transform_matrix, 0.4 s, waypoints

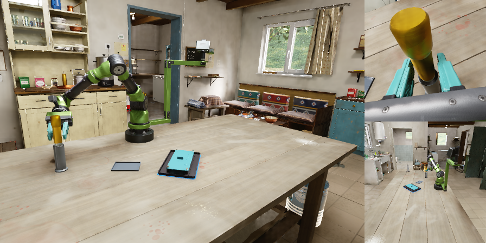R 176 -449 148, 84 -27 -47, -31 -95 0, 40. Camera 1120 -569 438, -76 60 -25, 61 79 3
matrix: 0.445 -0.311 0.840 0.176 -0.146 -0.950 -0.274 -0.449 0.883 -0.001 -0.469 0.148; gripper: 0.040

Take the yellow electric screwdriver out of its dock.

matrix: 0.448 -0.311 0.838 0.176 -0.145 -0.950 -0.276 -0.449 0.882 0.002 -0.471 0.148; gripper: 0.000
